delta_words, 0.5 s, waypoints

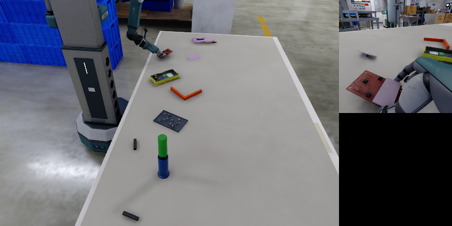R -64 762 1492, 52 76 39, 61 -1 -79, 39, tips 15 9 124, 15 81 125, 7 45 64. Base. Camera 1551, 0 66 75, 100 0 0

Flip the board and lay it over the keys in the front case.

R right 1 up 47 near 1 tipnear 12 ccw 13 tipleft 12 close 15t500506499i501495499m500500500
